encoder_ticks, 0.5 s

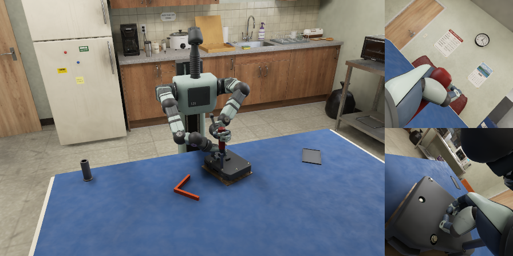R joints 100 4 9 39 -63 -43 -40, 593 -24 826, 0 24 -97, -1 97 24, 0, tips 15 30 91, 16 49 92, 5 37 62, -8 34 55. L joints 106 -2 47 72 -7 68 40, 702 -78 1025, 68 -69 23, -68 -72 -13, 0, tips 18 -22 103, 17 -29 99, 5 -38 69, -9 -34 65. Torso joints 605. Base. Camera 1745 -461 1615, -87 22 -44, 26 97 -3
3186,2095,2152,2493,1327,1563,1588,0,15,30,91,16,49,92,5,37,62,-8,34,55,3258,2025,2581,2866,1966,2818,2507,0,18,-22,103,17,-29,99,5,-38,69,-9,-34,65,605,0,0,2048

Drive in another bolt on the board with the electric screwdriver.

3184,2095,2155,2490,1328,1560,1588,0,15,30,91,15,49,92,5,37,61,-8,34,55,3255,2020,2568,2861,1960,2818,2509,1,18,-43,97,21,-8,82,5,-36,61,-9,-33,55,605,0,0,2048
